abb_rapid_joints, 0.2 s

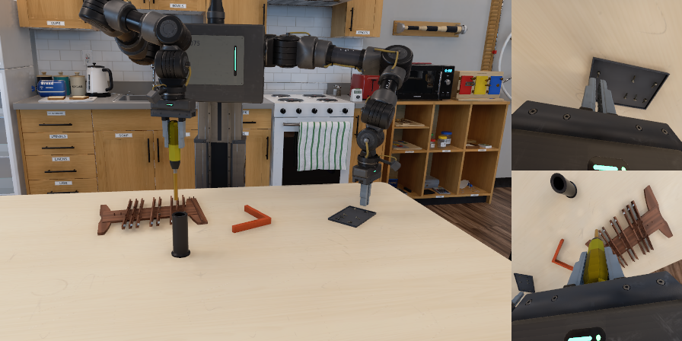R joints 107 5 -111 89 -71 17 3, 539 -57 256, 0 0 -100, -17 -98 0, 29. L joints 81 73 -120 105 -53 -12 -10, 356 516 39, 0 0 -100, 79 -62 0, 6. Torso joints 778. Base. Camera 1677 187 503, -96 -2 -27, -3 100 2
T_ROB_R: MoveAbsJ [107.0,5.5,-111.4,88.7,-70.8,17.0,3.0], vmax, fine, tool0;
T_ROB_R: g_MoveTo 28.6;
T_ROB_L: MoveAbsJ [81.1,73.5,-119.9,104.9,-53.0,-11.5,-10.0], vmax, fine, tool0;
T_ROB_L: g_MoveTo 6.0;
Set_torso [777.7];
Set_base [0.0,0.0,0.0];

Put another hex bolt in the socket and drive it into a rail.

T_ROB_R: MoveAbsJ [107.1,5.3,-111.4,88.2,-70.9,17.3,2.8], vmax, fine, tool0;
T_ROB_R: g_MoveTo 0.0;
T_ROB_L: MoveAbsJ [80.6,73.4,-120.0,104.6,-52.5,-11.7,-10.3], vmax, fine, tool0;
T_ROB_L: g_MoveTo 8.0;
Set_base [-0.2,0.0,0.0];
